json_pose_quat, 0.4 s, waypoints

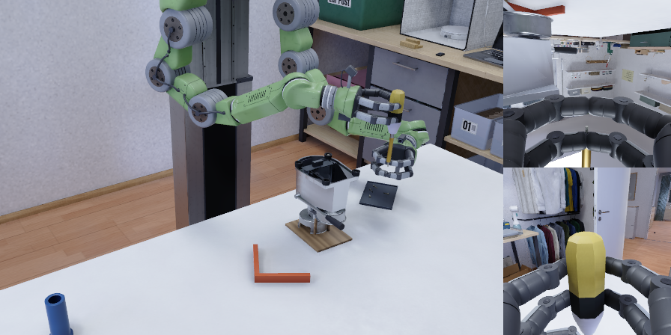R 622 86 1110, 80 59 -7, 59 -80 1, 26, tips 18 -21 146, 18 21 145, -18 21 146, -18 -21 146. L 624 85 943, 43 -90 -4, 90 43 0, 0, tips 18 6 129, 18 -5 129, -18 -6 129, -18 6 129. Base. Camera 1478 -949 1597, -73 52 -45, 57 82 1
{"right": {"position": [0.622, 0.086, 1.110], "rotation": [0.210, -0.695, -0.231, -0.648], "gripper": 0.026, "thumb": [0.018, -0.021, 0.146], "index": [0.018, 0.021, 0.145], "middle": [-0.018, 0.021, 0.146], "ring": [-0.018, -0.021, 0.146]}, "left": {"position": [0.624, 0.085, 0.943], "rotation": [0.587, 0.383, 0.610, -0.369], "gripper": 0.000, "thumb": [0.018, 0.006, 0.129], "index": [0.018, -0.005, 0.129], "middle": [-0.018, -0.006, 0.129], "ring": [-0.018, 0.006, 0.129]}, "base": [0.000, 0.000, 0.000]}

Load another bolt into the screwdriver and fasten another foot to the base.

{"right": {"position": [0.620, 0.087, 1.111], "rotation": [0.213, -0.694, -0.230, -0.648], "gripper": 0.011, "thumb": [0.018, 0.011, 0.129], "index": [0.019, -0.024, 0.117], "middle": [-0.017, -0.026, 0.115], "ring": [-0.017, 0.023, 0.119]}, "left": {"position": [0.623, 0.085, 0.944], "rotation": [0.587, 0.384, 0.610, -0.369], "thumb": [0.018, 0.002, 0.126], "index": [0.018, 0.003, 0.124], "middle": [-0.018, 0.003, 0.124], "ring": [-0.018, -0.003, 0.124]}}
